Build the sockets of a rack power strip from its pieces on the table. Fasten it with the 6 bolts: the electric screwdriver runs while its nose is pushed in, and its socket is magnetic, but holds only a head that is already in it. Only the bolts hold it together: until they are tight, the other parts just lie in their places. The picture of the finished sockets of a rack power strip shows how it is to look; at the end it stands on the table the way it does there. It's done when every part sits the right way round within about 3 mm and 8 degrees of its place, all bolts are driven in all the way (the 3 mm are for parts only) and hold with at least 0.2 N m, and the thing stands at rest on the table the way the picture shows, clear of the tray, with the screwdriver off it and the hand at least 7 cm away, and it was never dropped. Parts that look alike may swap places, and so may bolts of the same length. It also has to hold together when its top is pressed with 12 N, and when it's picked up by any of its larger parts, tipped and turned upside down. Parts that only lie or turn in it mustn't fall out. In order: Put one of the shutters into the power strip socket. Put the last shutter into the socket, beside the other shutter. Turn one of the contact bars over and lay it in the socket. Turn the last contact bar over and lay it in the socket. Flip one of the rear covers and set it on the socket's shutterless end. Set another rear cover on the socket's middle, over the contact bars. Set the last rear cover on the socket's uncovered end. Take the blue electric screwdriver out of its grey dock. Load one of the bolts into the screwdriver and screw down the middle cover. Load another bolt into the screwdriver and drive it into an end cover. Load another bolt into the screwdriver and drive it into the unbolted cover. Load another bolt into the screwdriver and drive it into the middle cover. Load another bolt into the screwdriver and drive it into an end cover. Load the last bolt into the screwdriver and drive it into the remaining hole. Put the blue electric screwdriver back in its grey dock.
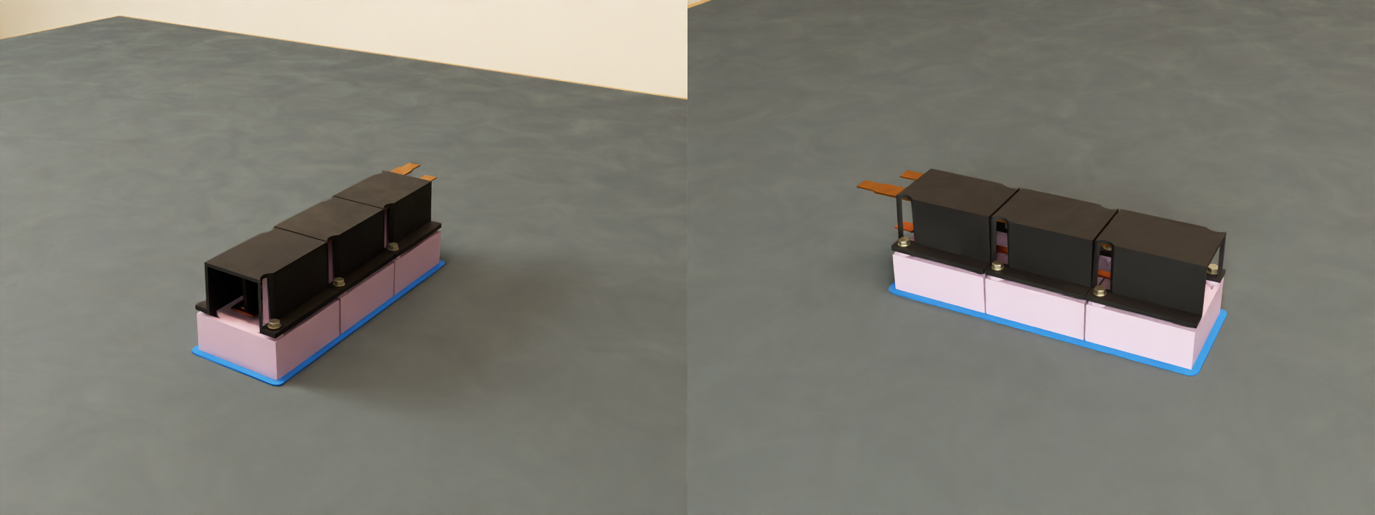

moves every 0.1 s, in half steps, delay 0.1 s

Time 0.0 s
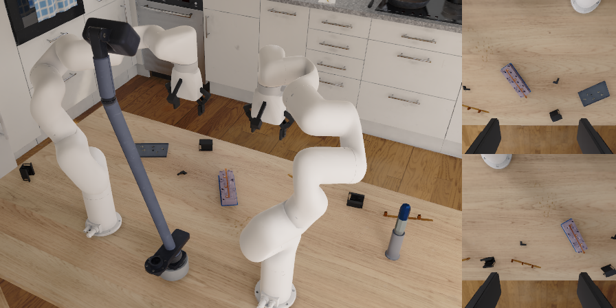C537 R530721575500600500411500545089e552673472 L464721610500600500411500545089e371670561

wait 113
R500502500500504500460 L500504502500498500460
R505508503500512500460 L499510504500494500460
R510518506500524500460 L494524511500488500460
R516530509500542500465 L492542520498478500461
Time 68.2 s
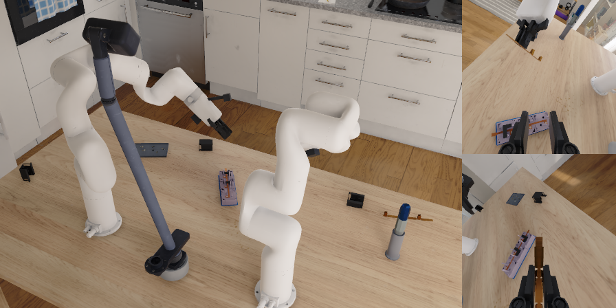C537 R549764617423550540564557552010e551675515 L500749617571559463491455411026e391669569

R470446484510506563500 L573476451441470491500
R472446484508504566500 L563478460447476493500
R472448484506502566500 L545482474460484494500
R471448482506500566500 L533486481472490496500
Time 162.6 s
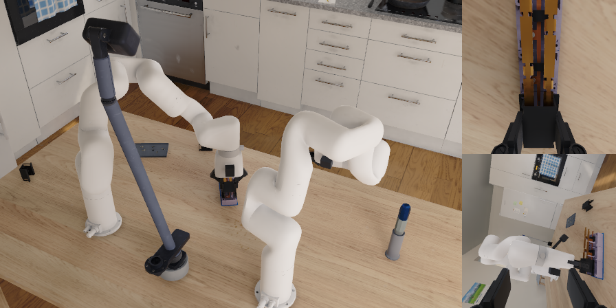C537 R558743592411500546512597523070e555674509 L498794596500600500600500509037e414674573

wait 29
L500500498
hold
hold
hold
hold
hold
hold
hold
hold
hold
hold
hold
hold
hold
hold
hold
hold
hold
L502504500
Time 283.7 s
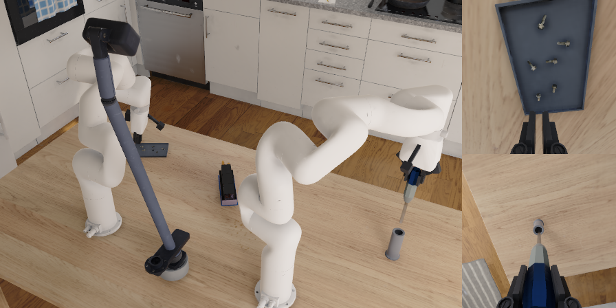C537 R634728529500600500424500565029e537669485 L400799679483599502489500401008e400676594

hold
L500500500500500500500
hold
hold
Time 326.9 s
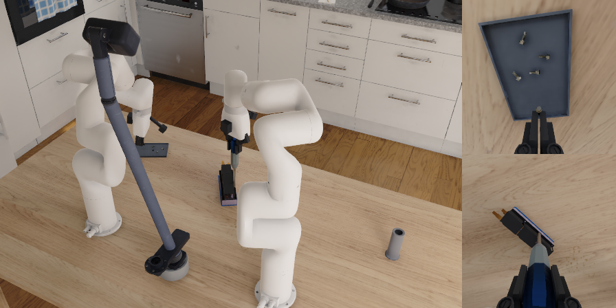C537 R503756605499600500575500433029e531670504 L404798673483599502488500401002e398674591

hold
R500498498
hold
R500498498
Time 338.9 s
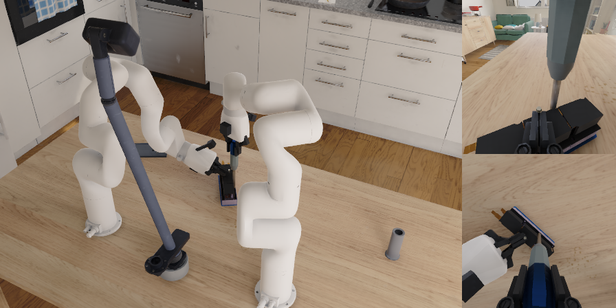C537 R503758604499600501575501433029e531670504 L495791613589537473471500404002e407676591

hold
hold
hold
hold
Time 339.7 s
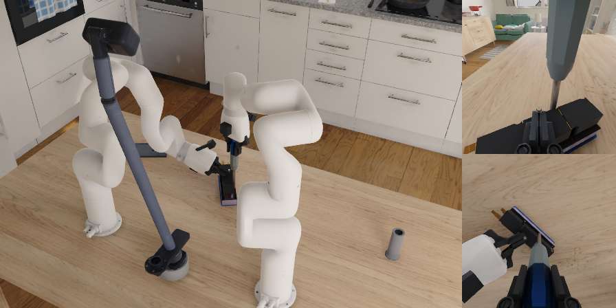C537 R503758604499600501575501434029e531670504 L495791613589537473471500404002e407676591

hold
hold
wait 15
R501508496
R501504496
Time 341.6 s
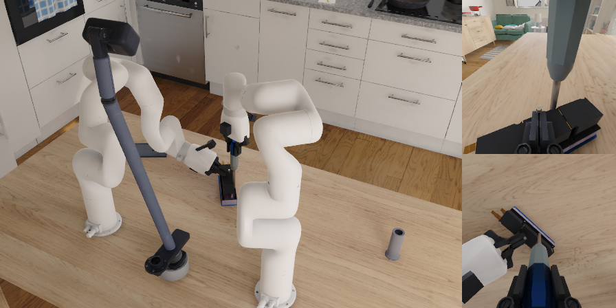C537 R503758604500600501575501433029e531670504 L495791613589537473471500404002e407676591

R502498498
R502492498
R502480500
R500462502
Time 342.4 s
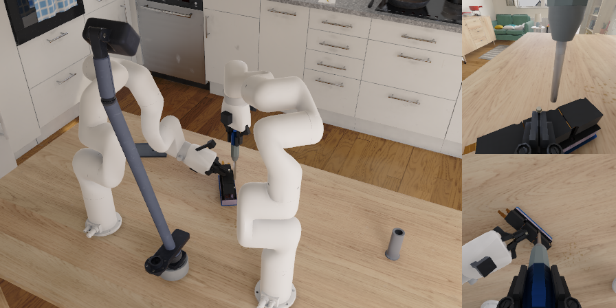C537 R503743605499600500575501433029e531670502 L495791613589537473471500404002e407676590

R480434521500504500500 L486486511
R466460532500506500500 L474490522
R455486539500508498500 L461496529
R452496543500510500500 L459498529
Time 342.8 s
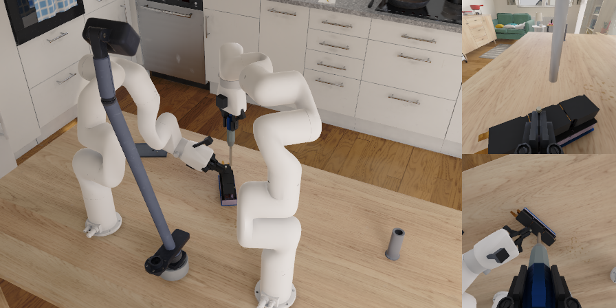C537 R497734610500600500571500430029e530671509 L490789617589537473471500404002e404675589

R448500544500510500500 L456500534
R448502544500510500500 L460502531
R444498545502508500500 L458502534
R450498544500508500500 L460500531
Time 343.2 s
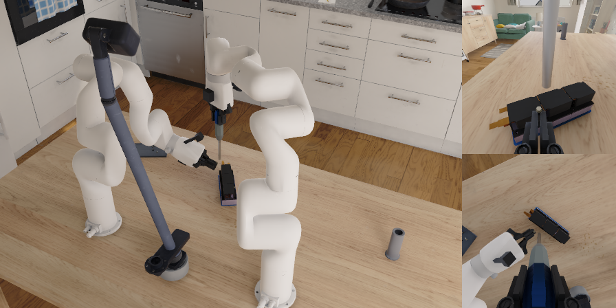C537 R487734620500600500566500425029e528676521 L481789623589537473471500404002e402675591

R454498541500508502500 L463500529
R462498533500508500500 L472502522
R473498524502506500500 L481502516
R483500514 L490500508
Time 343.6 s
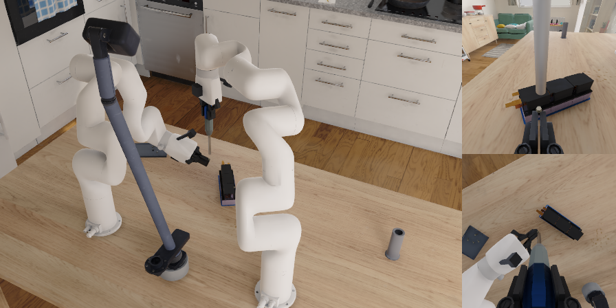C537 R478734627500600500562500422029e524682531 L475789628589537473471500404002e400676593

R493500508 L495498503
hold
hold
R500498500
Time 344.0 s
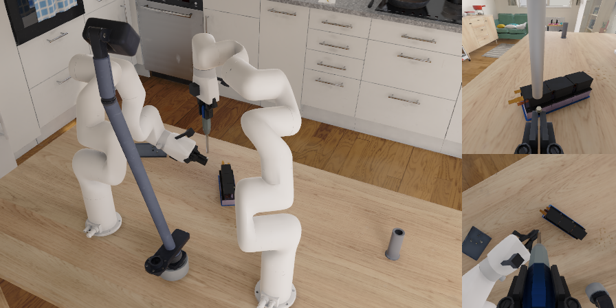C537 R477734628500600500562500421029e523683532 L474789629589537473471500404002e400676593

hold
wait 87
L500492500
L500472502
L498464502
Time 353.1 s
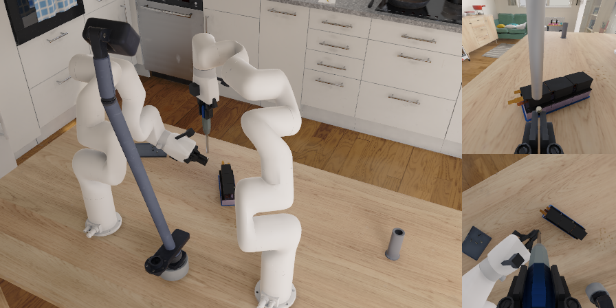C537 R477734628500600500562500421029e523683532 L474788629589537473471500404002e399675591

L498478502
hold
hold
L500498500
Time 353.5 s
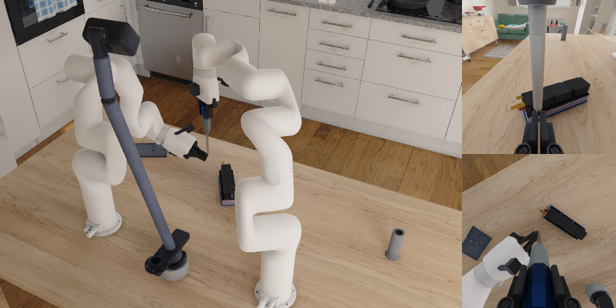C537 R477734628500600500562500421029e523683532 L474784629589537473471500404002e398674589

hold
hold
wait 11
L502500502
hold
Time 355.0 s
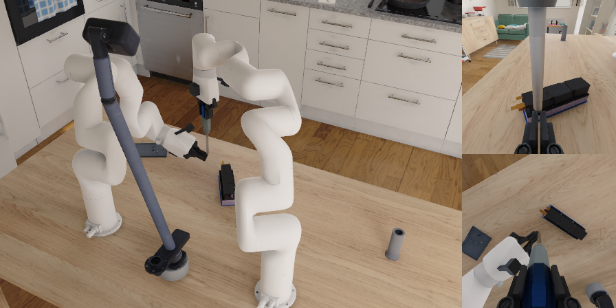C537 R477734628500600500562500421029e523683532 L474784629589537473471500404002e398674589

hold
hold
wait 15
L500496500
L500494502
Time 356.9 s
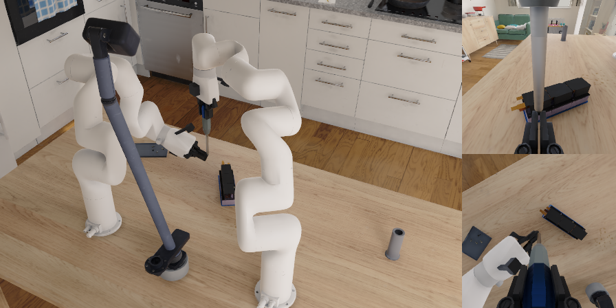C537 R477734628500600500562500421029e523683532 L474783629589537473471500404002e398674589

hold
R500500500500494500500
R500500498500480500500
R500500498500468500500
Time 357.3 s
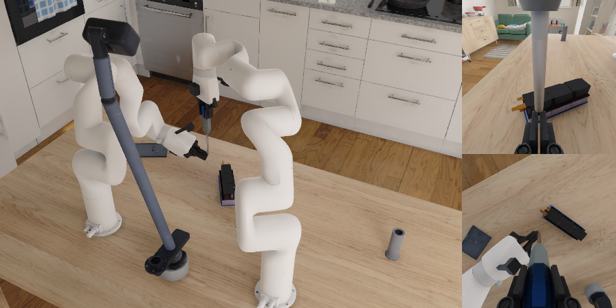C537 R477734628500600501567500425029e523683532 L474783629589537473471500404002e398673588

R498500498500462500500
R498500500498462500500
R500500500498462500500
R500500500498462502500
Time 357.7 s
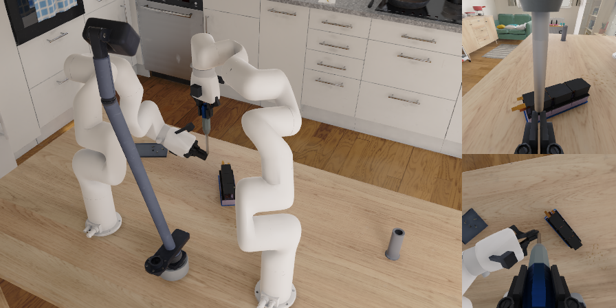C537 R477734628500600500584500446029e524683532 L474783629589537473471500404002e398673588

R500500500498462502500
R500498498498472500500
R500498498498494500500 L500498500
R500498500498510500500
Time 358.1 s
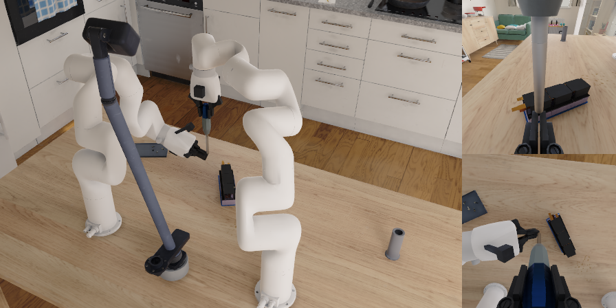C537 R477734628500600500593500462029e524684533 L474783629589537473471500404002e398673588

R500500500498510502500 L500498500
hold
hold
R498500500500500500500
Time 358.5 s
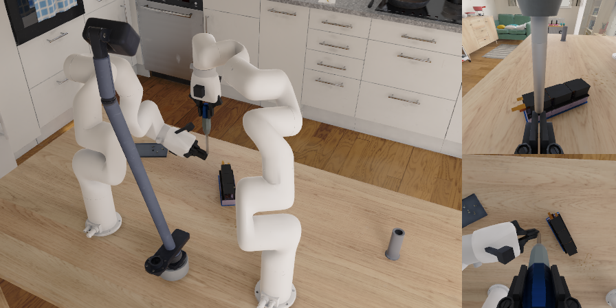C537 R477734628500600500591500458029e524684533 L474783629589537473471500404002e398673588

hold
R500500500
hold
hold
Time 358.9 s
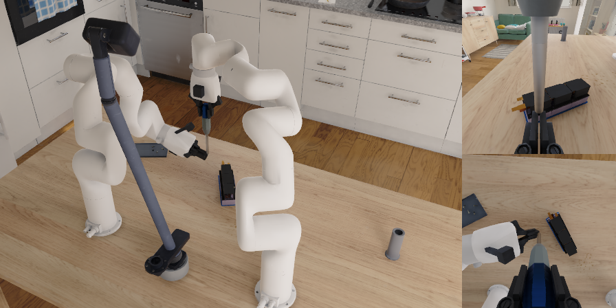C537 R477734628500600500591500458029e524684533 L474783629589537473471500404002e398673588

hold
L500498500
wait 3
L500500500500500500514
L500500500500500500503
L500498500
L494496501
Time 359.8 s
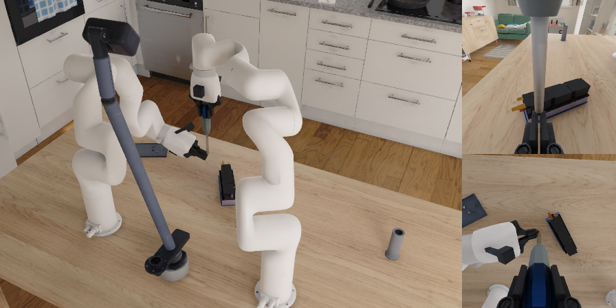C537 R477735628500600500591500458029e524684533 L474783629589538473471500404009e398673588

L484494503
R500494500 L470490511
R500488500 L461486517
R500486500 L466486514
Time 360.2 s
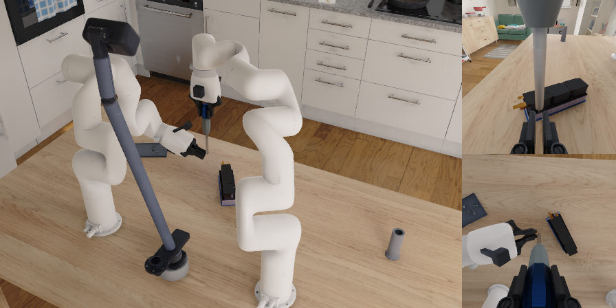C537 R477734628500600500591500458029e524684533 L470781631589538473471500404008e396672586

R500488500 L477490507
L490496500
hold
hold
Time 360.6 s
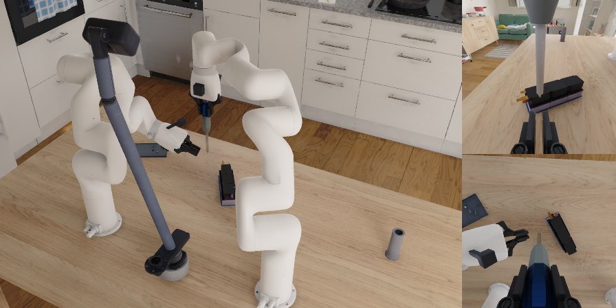C537 R477732628500600500591500458029e524684533 L466779632589538473471500404008e394672585

hold
hold
hold
hold
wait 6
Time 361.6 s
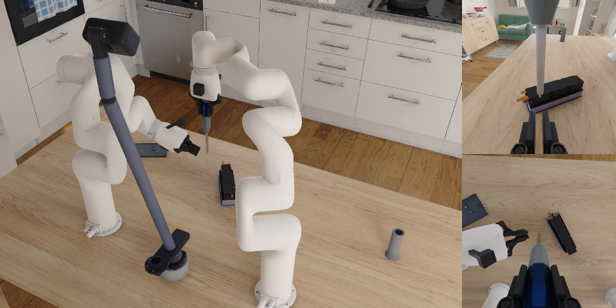C537 R477732628500600500591500458029e524684533 L466779632589537473471500404008e395672585

hold
hold
hold
hold
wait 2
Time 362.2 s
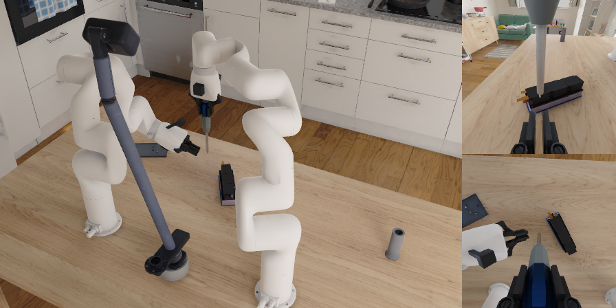C537 R477732628500600500591500458029e524684533 L466779632589537473471500404008e395672585

hold
hold
hold
hold
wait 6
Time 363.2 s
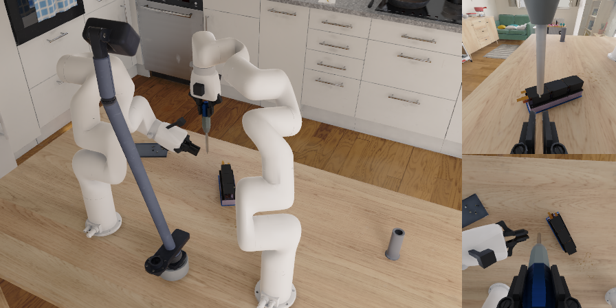C537 R477732628500600500591500458029e524684533 L466779632589537473471500404008e395672585

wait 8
R502498498 L498502502498498500500
R506500490500502500500 L495502505493496504500
R516504478500506500500 L490504510482490512500
R528510461500510500500 L483508518468482521500
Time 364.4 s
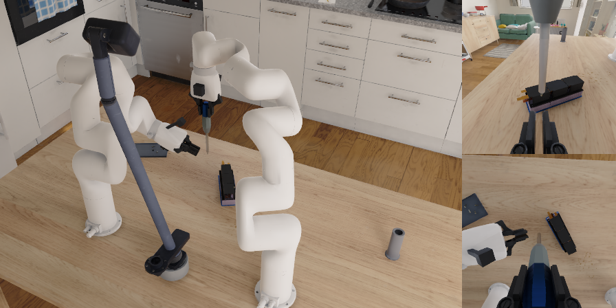C537 R478733626500600500590500457029e525682530 L465780633588538473473495404008e394672585

R541514444500512500500 L477510524457474530500
R550518428500516500500 L472512531447464536500
R556518420500518500500 L471510535441458540500
R560520417500518500500 L467514536439454540500
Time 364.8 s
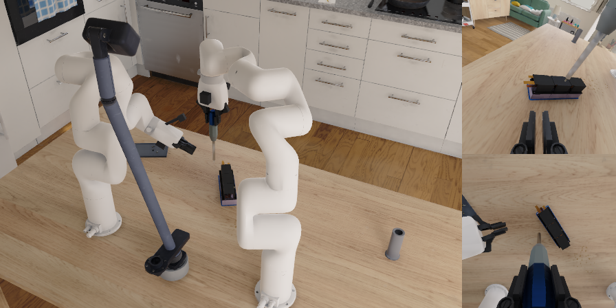C537 R487736614500600501586501449029e529672512 L460782638584549477499460408008e394671584

R562520419498518500500 L465512538443452539500
R556522420498518500500 L463514535443450537500
R551524425498516500500 L465514534445446537500
R540528440500514498500 L465514534447442536500
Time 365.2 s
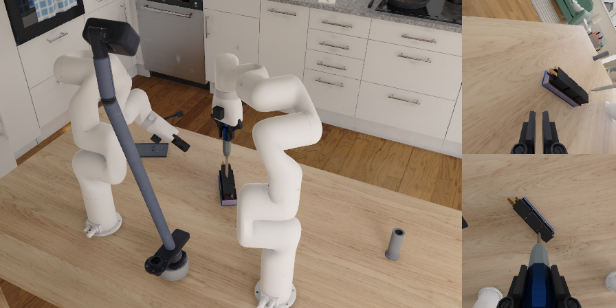C537 R499741597499600500578501438029e530669492 L453785646576562482542431440008e393671583

R530532459500510498500 L468514532449442536500
R513540477 L467516534450438535500
R507542492500502500500 L468516534454436533500
R503536497 L467516536456432532500
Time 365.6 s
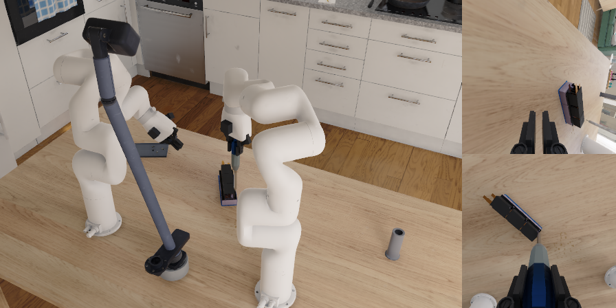C537 R504749589500600500575501433029e530669487 L446788653565575487574433492008e393671584

R502520500 L467514536459432529500
R500506502500500500500 L467514534459430529500
R500502500 L465512536463428529500
L467514538465426526500
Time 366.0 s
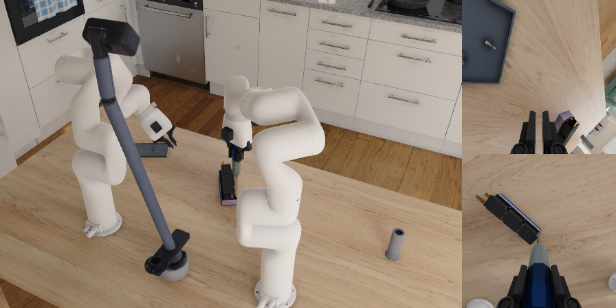C537 R505753589500600500574500433029e530669488 L438791660553584493576456549008e394672585

L469514537469424525500
L467516538471422525500
L469512536476422522500
L465514534478418521500
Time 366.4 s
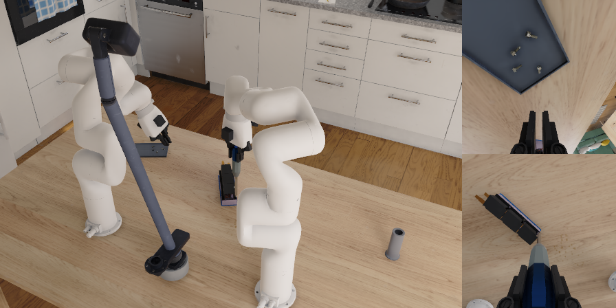C537 R505753589500600500574500433029e530669488 L432794668540592499542483589008e396673588

L465514534480418521500
L467514536482418518500
L468514534485420518500
L472514531491426514500
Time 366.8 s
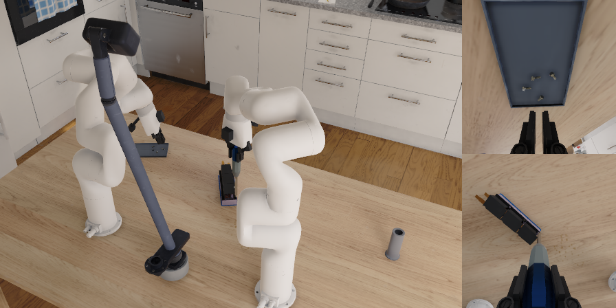C537 R505753589500600500574500433029e530669488 L424797675526597505486499599008e399675591

L477512526494438511500
L480508519496456509500
L488502511499474506500
L495502505500488502500
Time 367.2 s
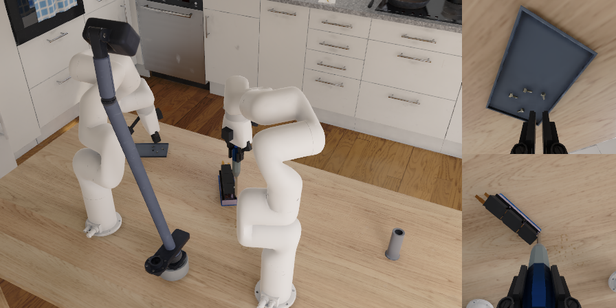C537 R505753589500600500574500433029e530669488 L420799680515598508449501586008e402676593

L498502500
hold
hold
hold
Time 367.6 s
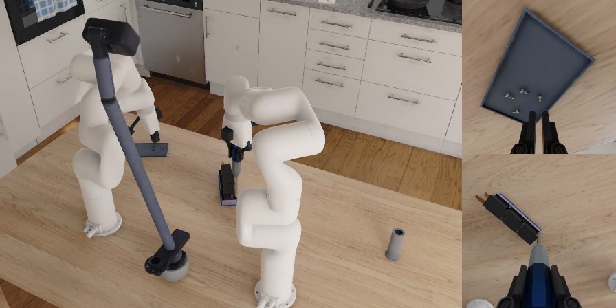C537 R505753589500600500574500433029e530669488 L419799681515598509446500584008e403676593

hold
hold
hold
hold
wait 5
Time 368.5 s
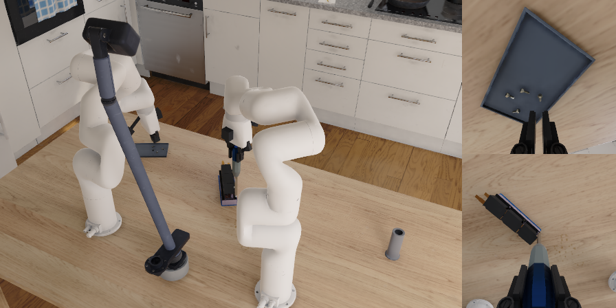C537 R505753589500600500574500433029e530669488 L419799681515598509446500584008e402676593

hold
hold
hold
hold
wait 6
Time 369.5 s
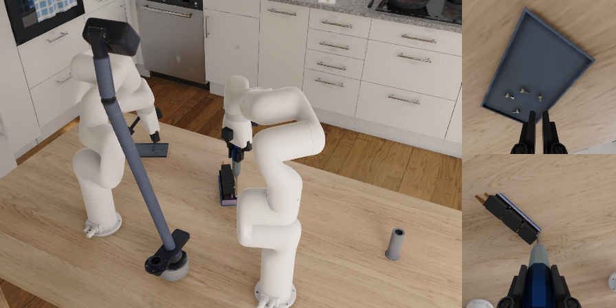C537 R505753589500600500574500433029e530669488 L419799681515598509446500584008e402676593

hold
hold
hold
hold
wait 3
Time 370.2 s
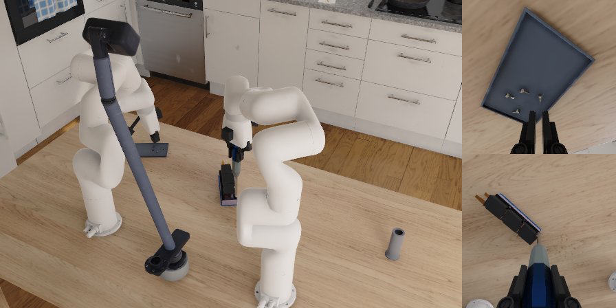C537 R505753589500600500574500433029e530669488 L419799681515598509446500584008e402676593

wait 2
R498500500 L500502500
R497502505 L500508502502496498500
R495506505 L500518502503494495500
L498528500505492493500
L496528501507492492500
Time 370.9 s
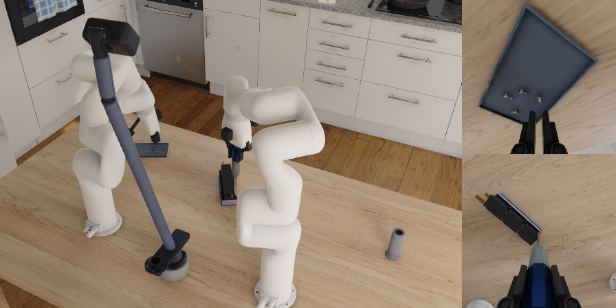C537 R504754590500600500574500433029e530669489 L419801681517598511444500583008e403677595

L496522501
L498514500502498498500
L500506500
L500504500
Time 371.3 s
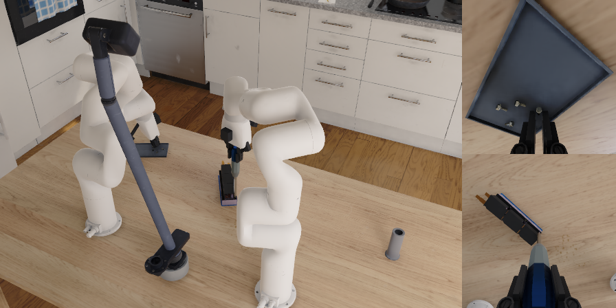C537 R504754590500600500574500433029e530669489 L419805681519597514441500581008e403678597

L500504500500500500495
hold
hold
hold
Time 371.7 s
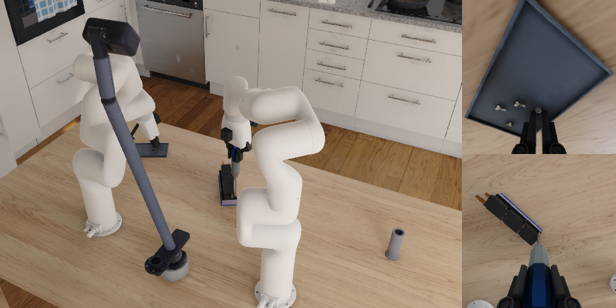C537 R504754590500600500574500433029e530669489 L418805681519597514441500581002e403678597

hold
hold
hold
hold
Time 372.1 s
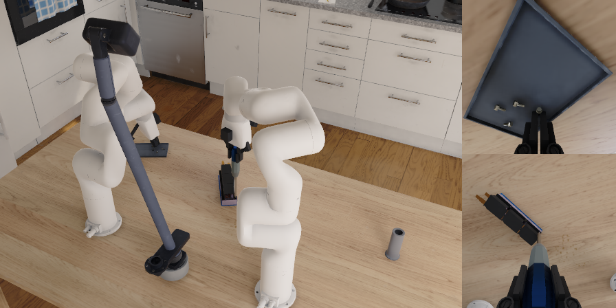C537 R504754590500600500574500433029e530669489 L418805681519597514441500581002e403678597

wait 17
L502502498
L502496498
R500498498 L502486500
L500470502
L500462502
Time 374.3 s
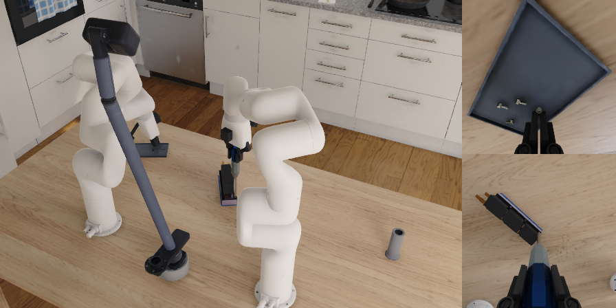C537 R504754590500600500574500433029e530669489 L419802681520597514441500581002e402677595

L500470500
L502484500
L500492500
hold
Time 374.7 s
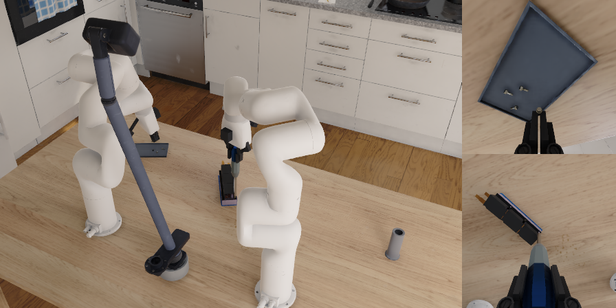C537 R504754590500600500574500433029e530669489 L419798681519597514441500581002e401675592

hold
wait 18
R500500500
R500504500
R500506500
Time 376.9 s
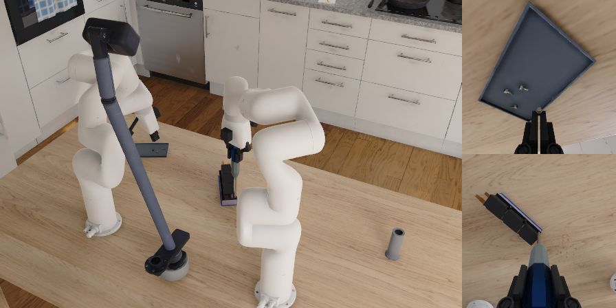C537 R504754590500600500574500433029e530669489 L419798681520597514441500581002e401675592

R502506500
hold
R502502502
R500502502
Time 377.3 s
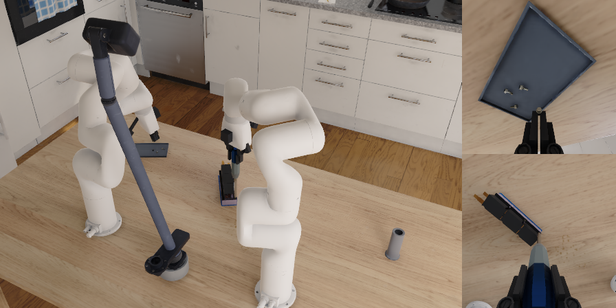C537 R504756590500600500574500433029e530669489 L419798681520597514441500581002e401675592

R500504500
hold
R500500500
hold
